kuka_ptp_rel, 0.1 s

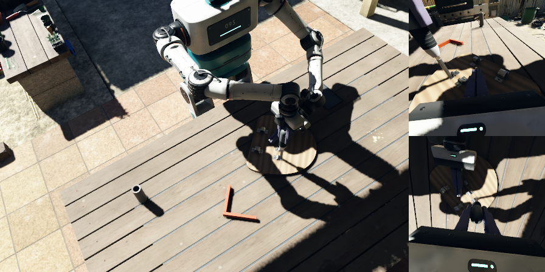R joints 93 7 -96 58 -84 87 -39, 563 -39 173, -1 1 -100, 100 0 -1, 31. L joints 40 29 -61 75 -67 51 -83, 472 -23 31, 0 -89 -45, -100 0 0, 2. Torso joints 363. Base. Camera 1113 -584 1287, -54 21 -81, 51 85 -12

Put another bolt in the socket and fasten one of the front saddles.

R: PTP_REL {A1 -0.04, A2 -0.08, A3 -0.01, A4 -0.20, A5 0.01, A6 0.00, A7 -0.12}
R: GRIP(21.8)
L: PTP_REL {A1 -0.04, A2 -0.27, A3 0.04, A4 -0.58, A5 0.12, A6 0.13, A7 -0.42}
L: GRIP(0.0)
